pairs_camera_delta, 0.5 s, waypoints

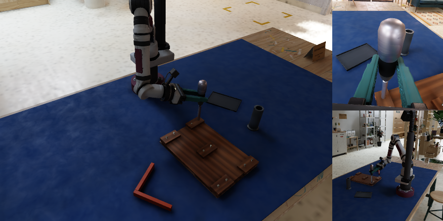R 143 -54 975, 91 8 41, 27 63 -73, 29. Camera 741, 1 -76 -65

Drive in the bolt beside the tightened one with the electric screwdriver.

position x=+1 y=+1 z=+2 rotation rx=-0.1 ry=+0.0 rz=-0.1 grip=-29
